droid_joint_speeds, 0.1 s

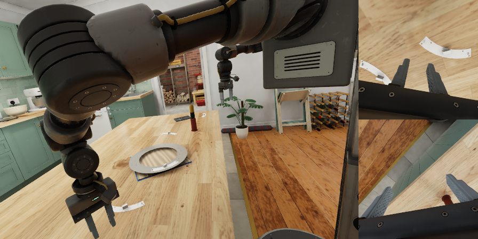R joints 87 45 -95 101 -83 -3 145, 510 -334 205, 0 0 -100, 0 100 0, 110. L joints 65 69 -95 79 -61 -3 94, 419 590 63, 0 0 -100, 9 100 0, 36. Torso joints 809. Base. Camera -26 692 440, 67 -69 -28, -74 -66 -15

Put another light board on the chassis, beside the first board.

[0.00, 0.00, 0.00, 0.02, 0.00, -0.01, 0.01, 0.00, -0.20, 0.13, 0.20, -0.39, -0.04, 0.14, 1.04, 0.67, 0.000, 0.000, 0.000, 0.00]
